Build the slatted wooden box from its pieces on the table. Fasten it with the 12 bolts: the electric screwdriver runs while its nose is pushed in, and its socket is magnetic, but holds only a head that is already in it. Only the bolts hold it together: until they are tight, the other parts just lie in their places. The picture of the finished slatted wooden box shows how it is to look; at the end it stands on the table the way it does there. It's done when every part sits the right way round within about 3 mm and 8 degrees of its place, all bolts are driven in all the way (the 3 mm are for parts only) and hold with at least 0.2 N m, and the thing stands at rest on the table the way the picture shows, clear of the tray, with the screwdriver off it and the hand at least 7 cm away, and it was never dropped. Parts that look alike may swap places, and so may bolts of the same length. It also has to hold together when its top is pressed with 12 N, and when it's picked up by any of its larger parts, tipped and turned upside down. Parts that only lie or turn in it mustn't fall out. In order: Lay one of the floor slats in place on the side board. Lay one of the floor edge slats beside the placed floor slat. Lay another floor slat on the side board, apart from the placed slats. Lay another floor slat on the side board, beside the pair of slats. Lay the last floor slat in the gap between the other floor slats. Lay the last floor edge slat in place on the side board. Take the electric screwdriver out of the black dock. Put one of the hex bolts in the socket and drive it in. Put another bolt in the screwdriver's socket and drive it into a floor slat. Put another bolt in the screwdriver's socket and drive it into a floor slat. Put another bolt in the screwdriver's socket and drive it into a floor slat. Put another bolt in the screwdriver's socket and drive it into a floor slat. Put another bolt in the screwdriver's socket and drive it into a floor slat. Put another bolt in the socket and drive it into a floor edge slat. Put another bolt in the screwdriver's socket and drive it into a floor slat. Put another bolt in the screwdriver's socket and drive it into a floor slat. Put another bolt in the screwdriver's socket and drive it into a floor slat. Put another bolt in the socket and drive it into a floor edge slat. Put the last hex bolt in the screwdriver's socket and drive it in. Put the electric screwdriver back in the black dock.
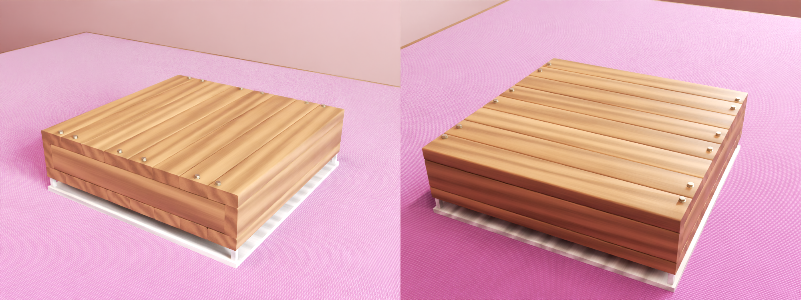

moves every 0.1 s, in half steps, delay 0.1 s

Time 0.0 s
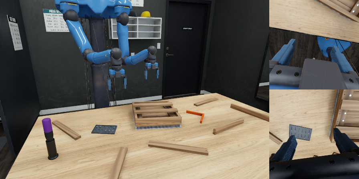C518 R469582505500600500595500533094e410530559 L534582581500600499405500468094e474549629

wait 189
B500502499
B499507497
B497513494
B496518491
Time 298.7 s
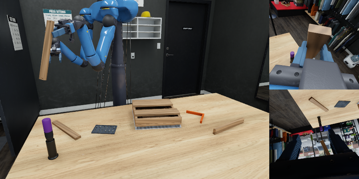C518 R339544567524565427596497529071e368557654 L393496462460534415408490538037e432547545

B472510544
B465513555
B459514563
B455515569
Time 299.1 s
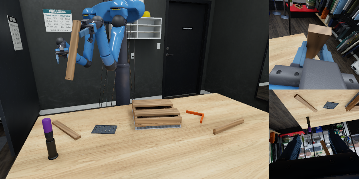C518 R368544558535565432590497544071e381557650 L438496464475534409403489523037e462547552

B454515572
B455514571
B458513566
B463512559
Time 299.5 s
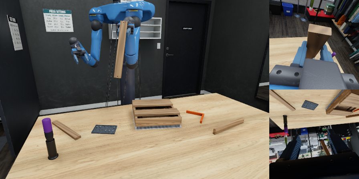C518 R411543556550565442577497564071e399557647 L501495481496534406401489500037e500547569

B469511549
B476508537
B486505523
B495503511
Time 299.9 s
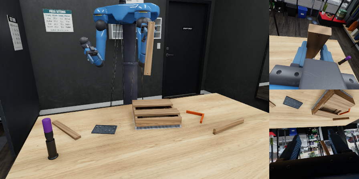C518 R428543558555565447570498571071e410557648 L525495492505533406401489491037e518547582

B499506510
B498513520
B495522534
B492531547
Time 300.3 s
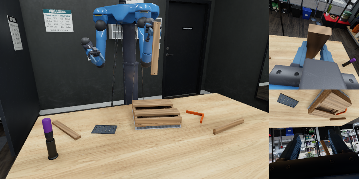C518 R437544554559564451566496575071e416557643 L537495494512534407402490484037e529547584

B490538558
B488542565
B487544569
B488544571
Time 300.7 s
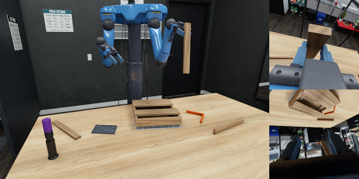C518 R487544548568565465547497588071e441557631 L599496512532534411408489463037e563547596

B488543570
B489540565
B490536558
B492529548
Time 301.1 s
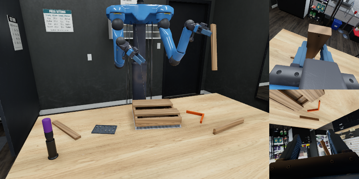C518 R523544551573565477532497595071e467557624 L639496535546534418415489448037e593547614

B494522536
B497514522
B499505509
hold
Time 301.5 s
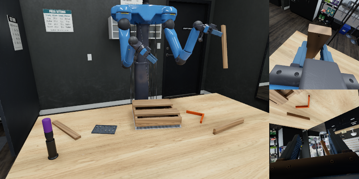C518 R539543555574565483525498597071e477557623 L656496548552534422420489442037e604547622

hold
hold
hold
hold
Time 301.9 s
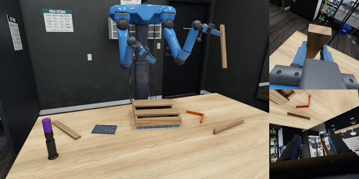C518 R537544554575564483525497597071e476557623 L654495547553534422420490441037e603547622

hold
hold
hold
hold
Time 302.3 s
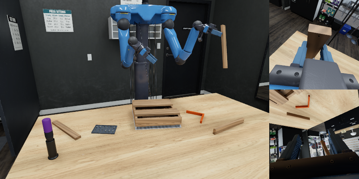C518 R538544555574565483525497597071e477557623 L655495547552534422420489441037e604547622

hold
hold
hold
hold
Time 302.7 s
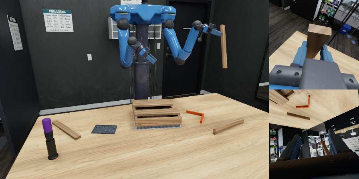C518 R537544555574565483525497597071e477557623 L655495547552534422420489441037e604547622

hold
hold
hold
hold
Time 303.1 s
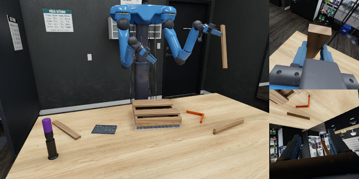C518 R537544555574565483525497597071e477557623 L655495547552534422420489441037e604547622

hold
hold
hold
hold
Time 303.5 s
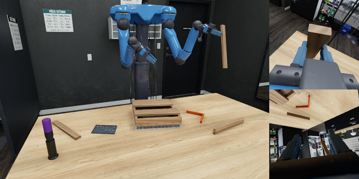C518 R537544555574565483525497597071e477557623 L655495547552534422420489441037e604547622

hold
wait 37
R501500498 L499500502
R508504493497496500500 L492510504499502507500
R518510487494492501500 L482522506499506514500
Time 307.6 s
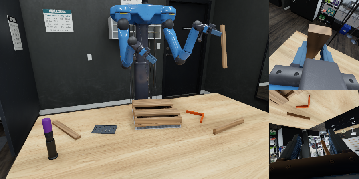C518 R539544554575565484522499597071e477557623 L653497547550536421419486442037e603547623

R533520475492488501500 L470540512498510524500
R546528465489484501500 L459560516498514534500
R559534458485480503500 L449574518499516543500
R569538453482476503500 L441580522498518547500
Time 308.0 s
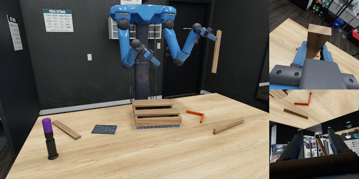C518 R550551545576564488509508599071e480555617 L644511551530546416421463452037e601551631

R573538451482474503500 L436582525498518547500
R572536452482474503500 L435582527500518548500
R570538451482476503500 L435580527498520550500
R570542451483476502500 L436576525497520549500
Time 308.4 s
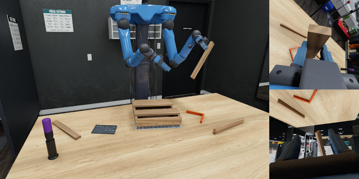C518 R564559536576565494491520598071e488550607 L631527556503551414432438461037e593557644

R570542451482476503500 L443570523498516544500
R566540453482476503500 L452560518498514537500
R559534458483478502500 L466542514500510526500
R550528466486482502500 L480526509500506516500
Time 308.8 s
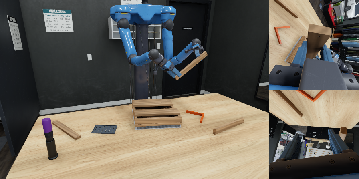C518 R579568526575566500473531591071e497541595 L621540560480547414448421469037e585559654

R536520478490488502500 L491512505499504507500
R521512486493494502500 L497502503500502503500
R508504493
hold
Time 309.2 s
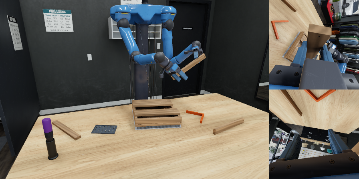C518 R584571522574567501467535587071e501536591 L620542561477547415450419469037e584559654

R499500502500500500500
hold
hold
hold
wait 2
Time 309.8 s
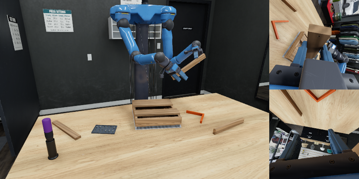C518 R584571522574567501467535587071e501536591 L620542561477547415450419469037e584559654

hold
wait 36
R499494502497500500488 L497504497500498503500
R497484503496502502500 L492514494502496507500
R492468509491504505500 L484532485506490515500
